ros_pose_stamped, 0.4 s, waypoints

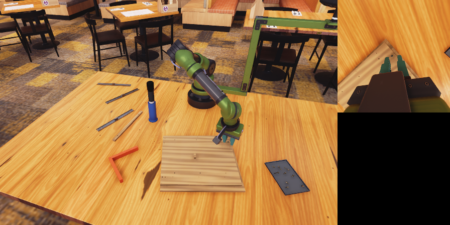R 335 182 49, -32 7 -94, 24 97 -1, 22. Camera 1059 164 720, -75 -26 -60, -31 95 -2
pose: {position: {x: 0.3355, y: 0.1817, z: 0.0491}, orientation: {x: -0.119, y: -0.979, z: -0.014, w: 0.167}}
gripper: {position: 0.0221}

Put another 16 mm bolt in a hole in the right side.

pose: {position: {x: 0.3651, y: 0.2505, z: 0.0674}, orientation: {x: -0.234, y: -0.957, z: 0.155, w: 0.071}}
